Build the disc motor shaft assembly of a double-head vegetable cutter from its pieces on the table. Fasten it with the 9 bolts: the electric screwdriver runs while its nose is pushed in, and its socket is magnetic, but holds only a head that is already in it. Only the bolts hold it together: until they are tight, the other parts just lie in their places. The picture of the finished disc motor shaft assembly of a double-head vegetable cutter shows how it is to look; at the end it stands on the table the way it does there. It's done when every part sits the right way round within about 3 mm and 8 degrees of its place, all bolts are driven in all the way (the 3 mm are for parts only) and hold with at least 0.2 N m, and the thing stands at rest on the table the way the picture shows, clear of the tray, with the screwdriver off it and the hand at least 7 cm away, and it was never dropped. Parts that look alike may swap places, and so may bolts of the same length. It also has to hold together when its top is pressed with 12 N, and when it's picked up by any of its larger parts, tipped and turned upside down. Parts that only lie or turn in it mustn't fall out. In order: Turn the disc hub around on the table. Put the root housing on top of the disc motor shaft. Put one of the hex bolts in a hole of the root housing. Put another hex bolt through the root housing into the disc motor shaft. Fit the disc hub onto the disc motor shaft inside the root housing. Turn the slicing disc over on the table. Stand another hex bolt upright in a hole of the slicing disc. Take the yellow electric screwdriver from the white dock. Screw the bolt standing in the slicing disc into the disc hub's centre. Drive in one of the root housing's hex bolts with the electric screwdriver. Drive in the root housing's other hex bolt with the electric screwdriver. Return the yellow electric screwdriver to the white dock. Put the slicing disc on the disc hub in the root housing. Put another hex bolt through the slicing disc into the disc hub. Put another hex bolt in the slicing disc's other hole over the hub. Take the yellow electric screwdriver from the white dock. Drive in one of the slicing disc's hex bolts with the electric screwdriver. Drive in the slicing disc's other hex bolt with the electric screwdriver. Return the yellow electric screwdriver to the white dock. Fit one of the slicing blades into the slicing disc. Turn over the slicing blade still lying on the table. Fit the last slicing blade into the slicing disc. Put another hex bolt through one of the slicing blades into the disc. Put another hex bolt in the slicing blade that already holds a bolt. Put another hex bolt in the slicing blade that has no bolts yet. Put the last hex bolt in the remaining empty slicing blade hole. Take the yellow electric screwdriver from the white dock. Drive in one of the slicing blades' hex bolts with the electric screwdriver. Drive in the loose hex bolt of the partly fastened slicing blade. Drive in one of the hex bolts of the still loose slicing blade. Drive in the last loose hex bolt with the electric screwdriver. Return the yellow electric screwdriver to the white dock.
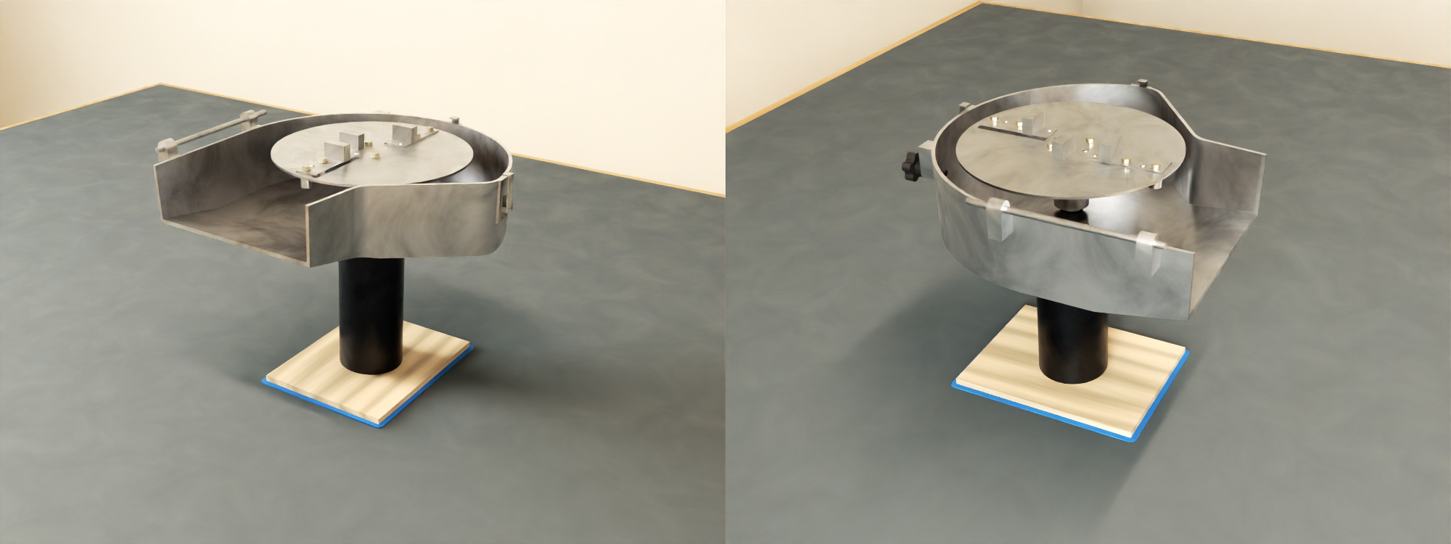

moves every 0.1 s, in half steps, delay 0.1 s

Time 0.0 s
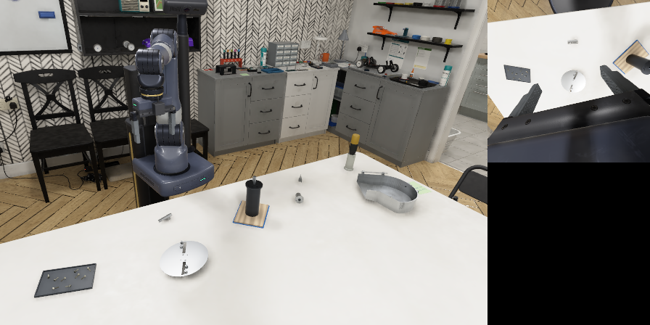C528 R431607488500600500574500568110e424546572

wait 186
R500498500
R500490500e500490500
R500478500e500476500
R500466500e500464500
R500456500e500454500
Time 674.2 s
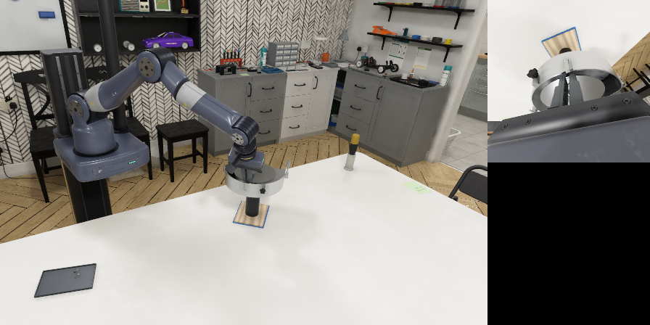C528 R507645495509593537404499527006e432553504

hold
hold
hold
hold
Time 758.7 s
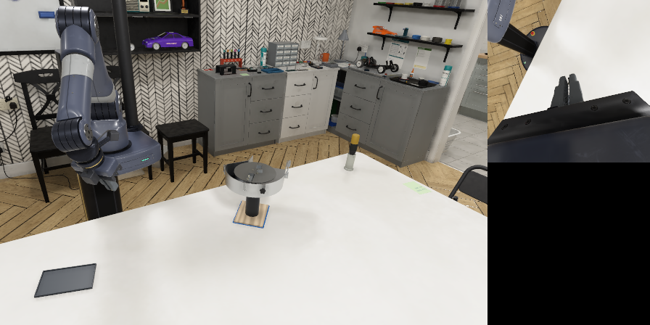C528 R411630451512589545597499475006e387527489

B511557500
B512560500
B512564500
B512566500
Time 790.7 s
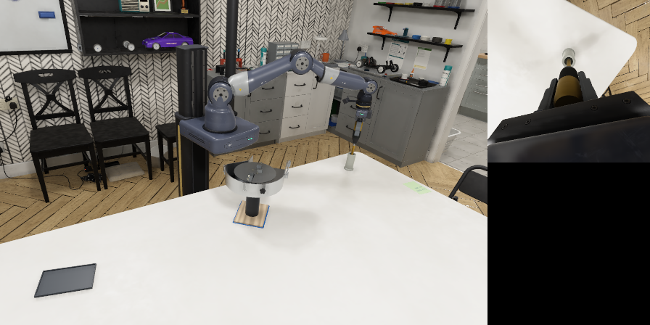C528 R640643618500600500533500594036e558562612

R459430472
R441438458
R428444446
R426452443
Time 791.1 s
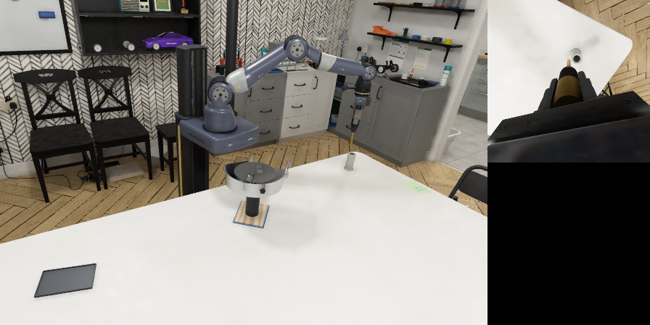C528 R632628612500600500533500594036e550547609

R425458441
R425464441
R421468440500500500500
R418472438
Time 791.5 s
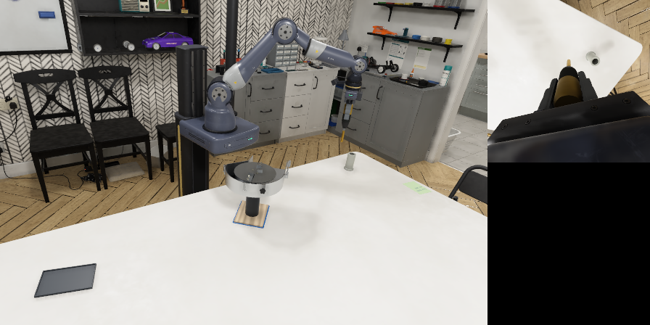C528 R616619599500600500533500594036e536531603

R416474437
R416474435
R418476436
R418478436
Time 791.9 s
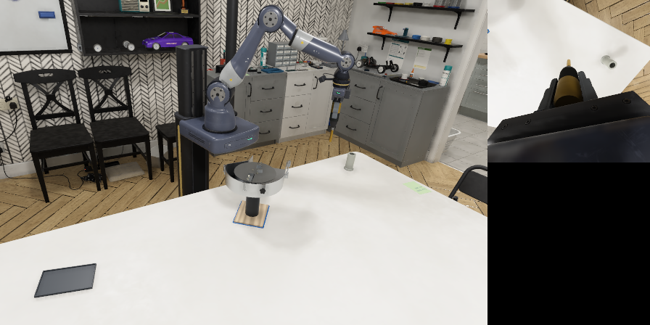C528 R598614585501600500533499594036e522521598

R418480438
R416480437
R416480437
R414480435
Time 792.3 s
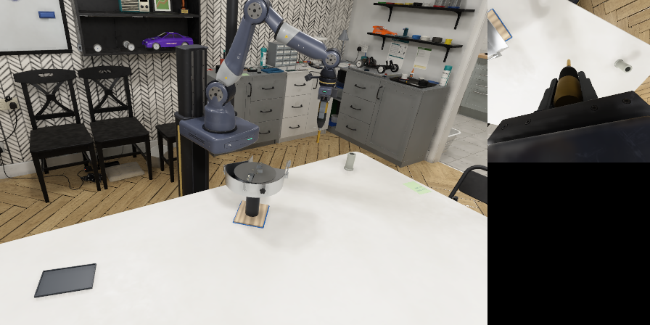C528 R580610572500600500533499594036e508515595

R416482435
R418482436
R418484436
R416486435
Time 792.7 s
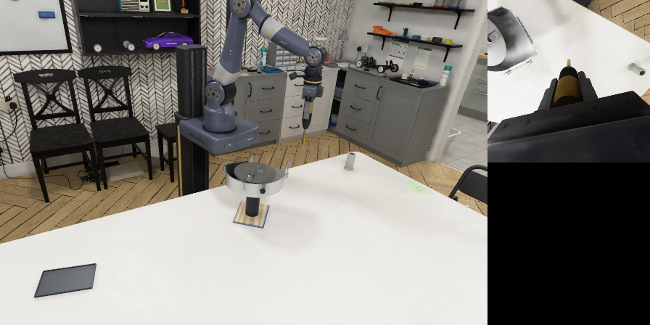C528 R562607558500600500533499594036e496511594

R416490435
R418492436
R420494438
R422496438
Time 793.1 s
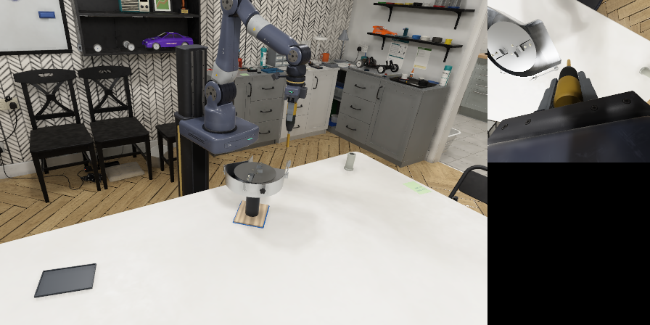C528 R544605544500600501533499594036e488509594

R425500441
R430506444
R442514452
R462522470
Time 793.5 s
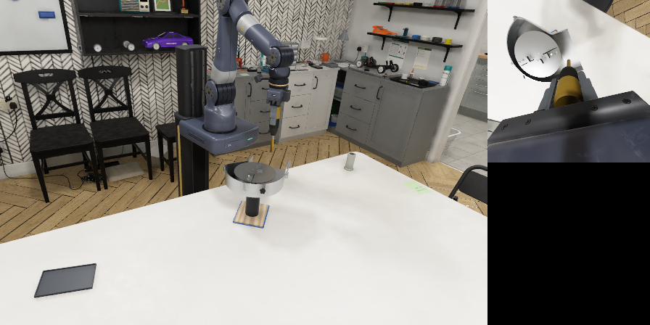C528 R528606531500600500533499594036e484509593

R480520486
R492510494
hold
hold
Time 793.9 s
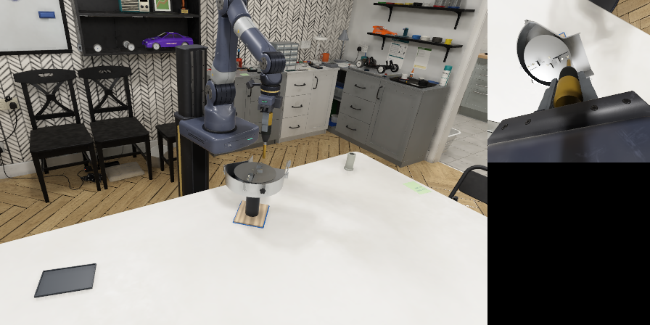C528 R522610527500600500533500594036e485510590

hold
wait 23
R498498500
R494502501
R489508505
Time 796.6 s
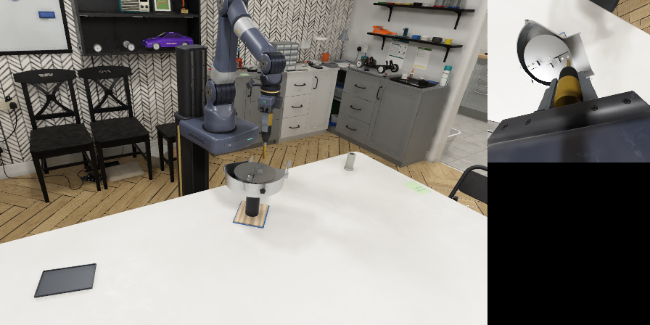C528 R522610527500600500533500594036e485510590

R488510503
R492510502
R496508501
R498506500
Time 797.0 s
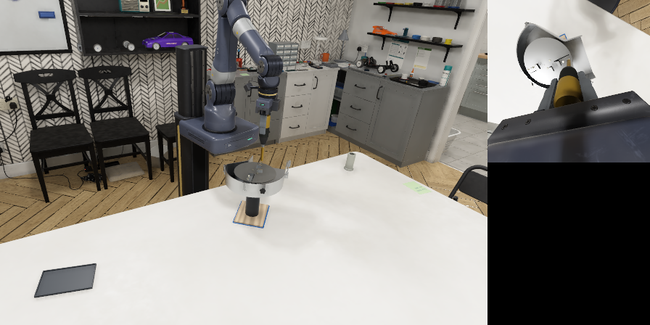C528 R520613527500600500533500594036e484510589

R500504498
R500504498
R498502500
R498502502
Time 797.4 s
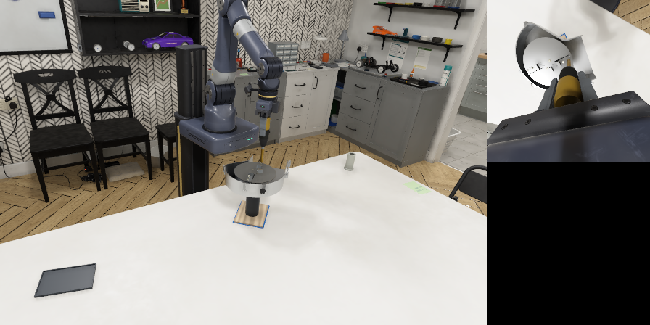C528 R521614527500600500533500594036e485510588

R498504500
R500506500
R500508500
R500510500
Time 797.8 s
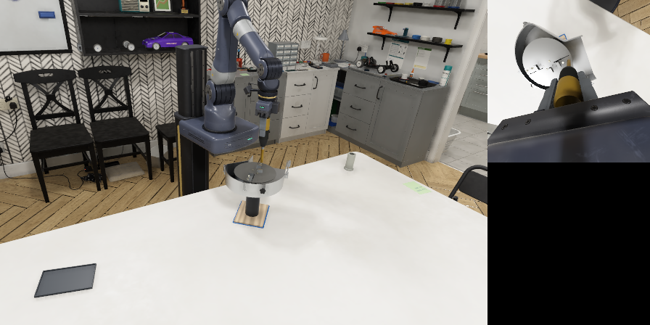C528 R521615527500600500533500594036e485510588

R500510500500500500500
R500508498
hold
R498506498
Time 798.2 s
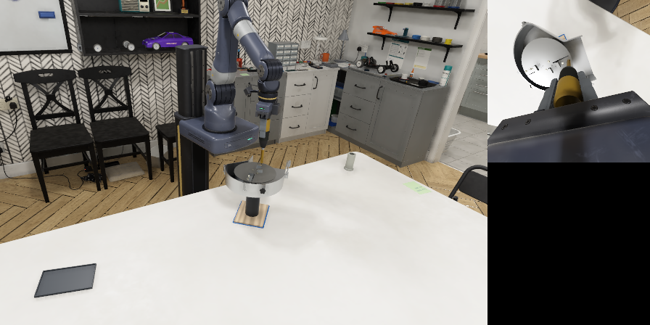C528 R521616527500600501533499594036e486510587

R498506500
hold
hold
R498506498
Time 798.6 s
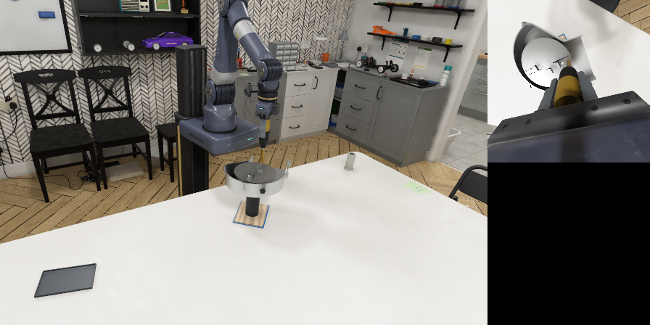C528 R521616527500600501533499594036e486510587

hold
hold
hold
hold
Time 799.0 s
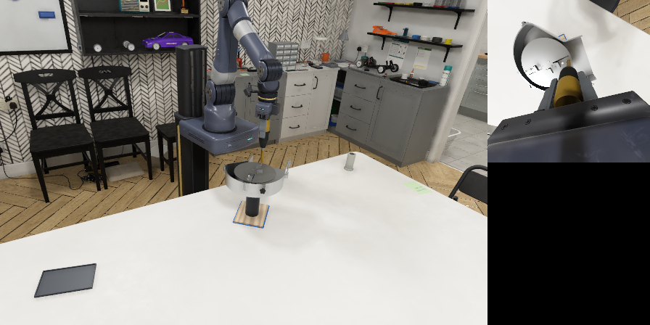C528 R521616527500600501533499594036e486510587

hold
hold
R498506498
hold
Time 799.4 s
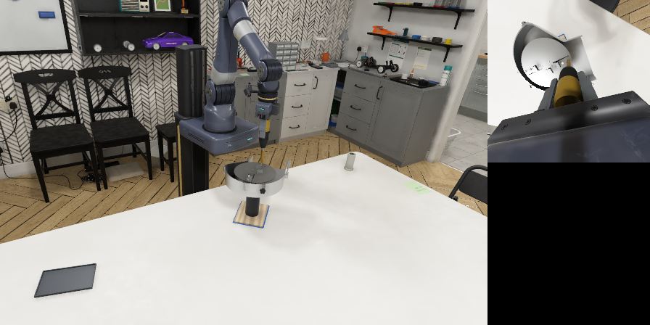C528 R521616527500600501533499594036e486510587

hold
hold
hold
R500506500
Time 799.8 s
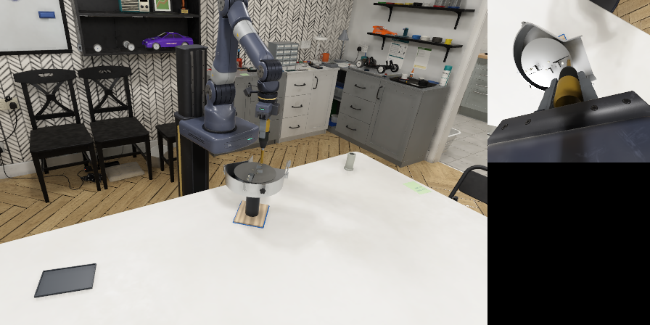C528 R521616527500600501533499594036e486510587

hold
hold
R498506500
hold
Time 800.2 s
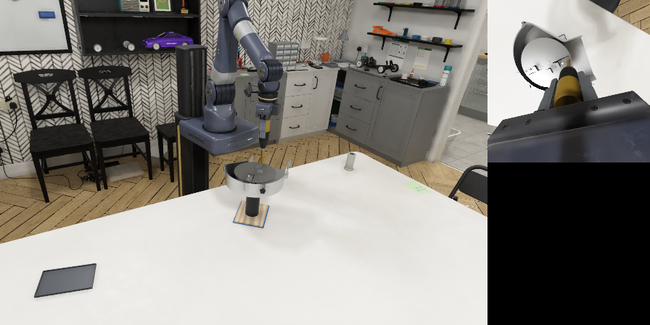C528 R521616527500600501533499594036e486510587

hold
hold
hold
hold
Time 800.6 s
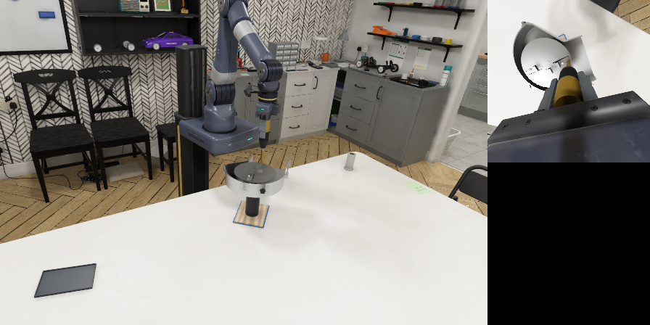C528 R521616527500600501533500594036e486510587

hold
hold
hold
R498506500
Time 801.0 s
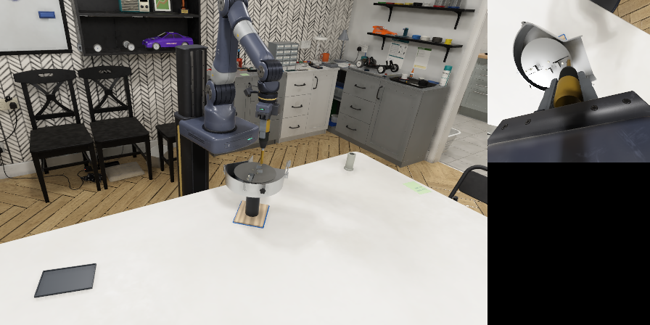C528 R521616527500600501533500594036e486510587

hold
R498506498
hold
hold
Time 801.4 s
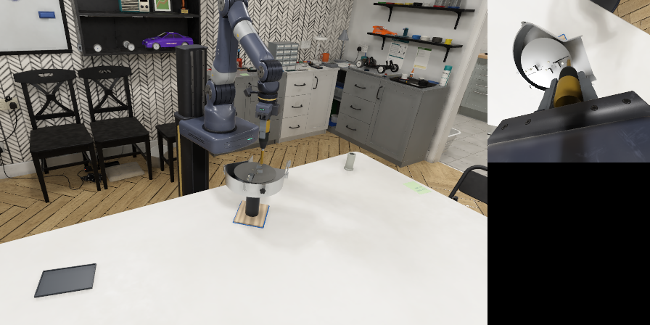C528 R521617527500600501533499594036e486510587

hold
R498506500
hold
hold
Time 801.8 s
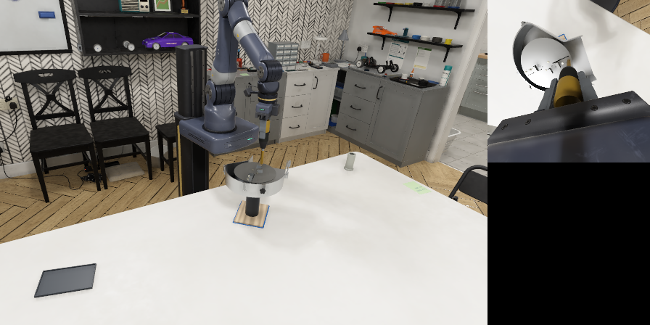C528 R521617527500600501533499594036e486510587

hold
hold
hold
hold
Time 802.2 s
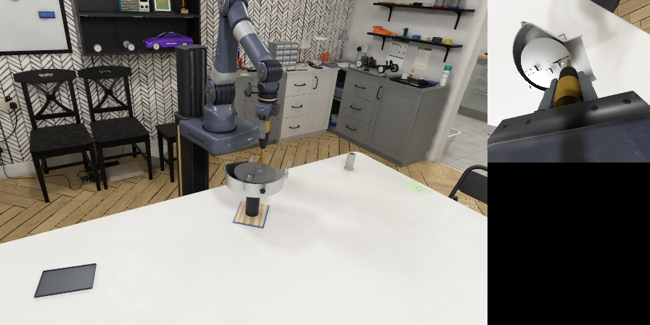C528 R521617527500600501533499594036e486510587

hold
R498506498
hold
hold
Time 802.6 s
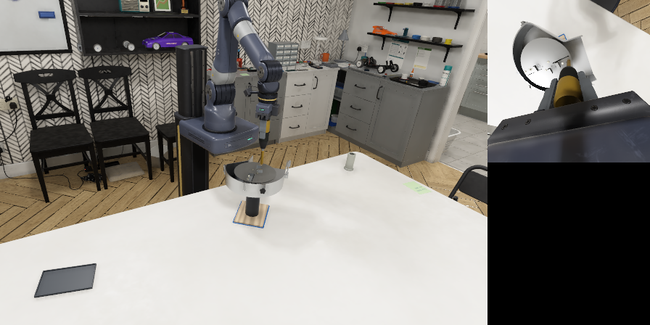C528 R521617527500600501533499594036e486510587

hold
hold
hold
hold
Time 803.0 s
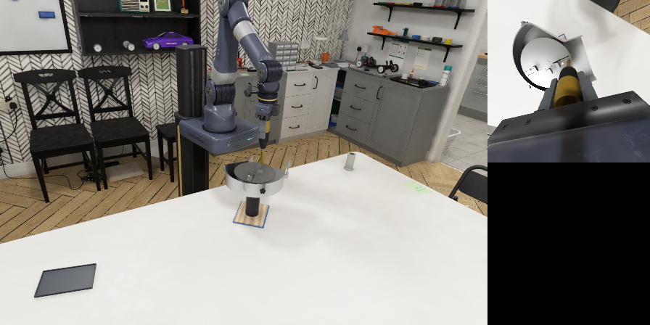C528 R521617527500600501533499594036e486510587

hold
hold
hold
hold
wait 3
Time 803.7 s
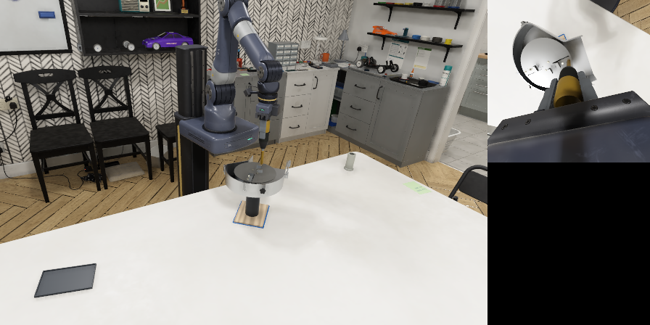C528 R521617527500600501533499594036e486510587

hold
hold
hold
hold
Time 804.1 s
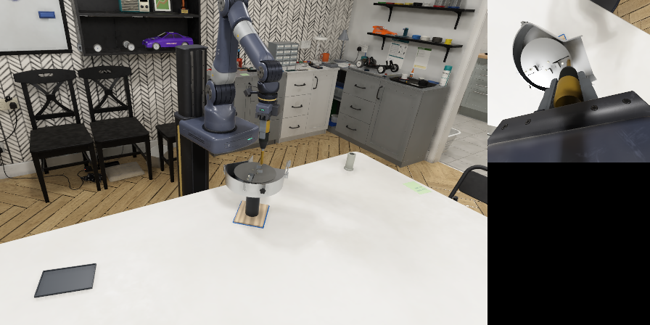C528 R521617527500600501533499594036e486510587

hold
hold
hold
hold
hold
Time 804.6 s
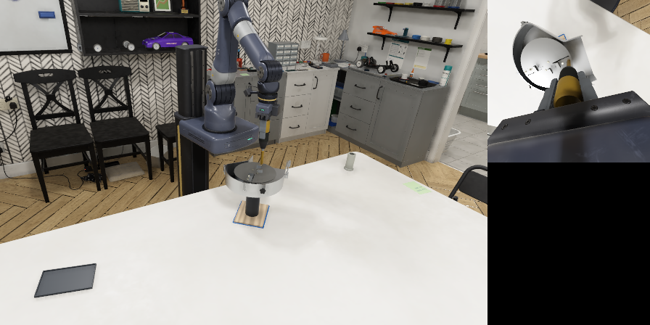C528 R521617527500600501533499594036e486510587

hold
hold
hold
hold
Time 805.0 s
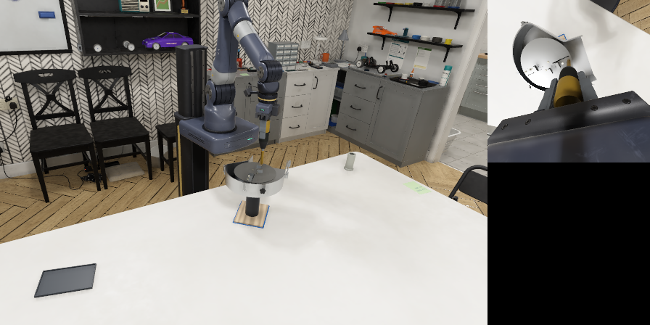C528 R521617527500600501533499594036e486510587

hold
hold
hold
hold
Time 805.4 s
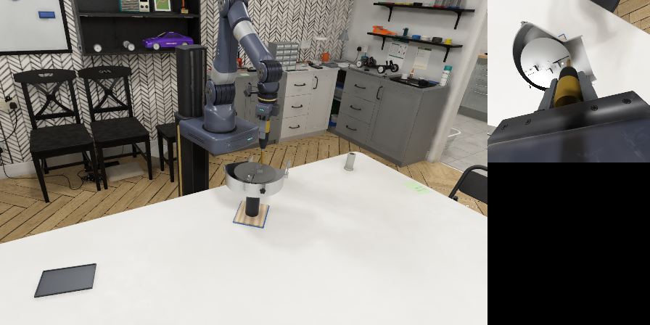C528 R521617527500600501533499594036e486510587

hold
hold
R498504498
R498492500
R498476500
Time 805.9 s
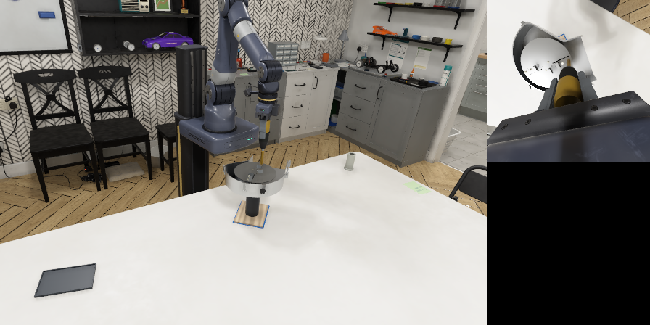C528 R521617527500600501533499594036e486510587

R499464496
R500454490
R500466480
R500480471
